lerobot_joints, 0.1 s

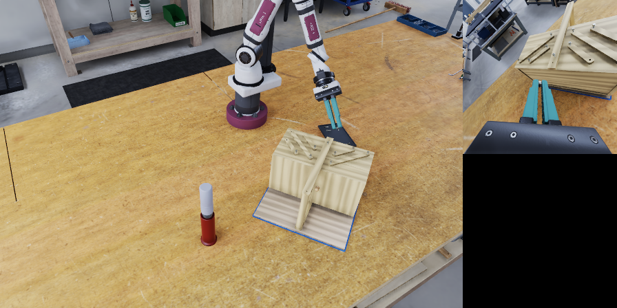R joints -36 15 141 -123 49 -2, 391 92 185, 78 -21 -59, -56 -66 -50, 6. Camera 1007 -669 880, -64 38 -67, 50 86 1
{"j1.pos": -35.6, "j2.pos": 15.0, "j3.pos": 141.1, "j4.pos": -122.6, "j5.pos": 48.6, "j6.pos": -2.4, "grip.pos": 8}

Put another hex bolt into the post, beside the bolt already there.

{"j1.pos": -36.2, "j2.pos": 16.6, "j3.pos": 139.9, "j4.pos": -121.4, "j5.pos": 55.0, "j6.pos": -12.7, "grip.pos": 0}
